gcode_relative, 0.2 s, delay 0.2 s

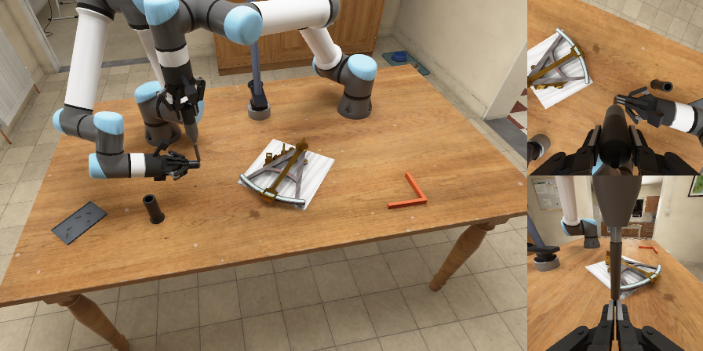R 402 -285 886, -16 94 -31, 98 17 1, 2. L 400 -261 1093, 0 1 -100, 37 -93 -1, 37. Camera 1204 -166 1625, -69 10 -72, 17 98 -3

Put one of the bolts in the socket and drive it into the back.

T1 G91 G1 X0.0 Y0.0 Z0.0 A0.0 B0.0 C0.0 S0.0
T2 G91 G1 X-1.1 Y0.1 Z-0.1 A0.0 B0.0 C8.0 S26.9
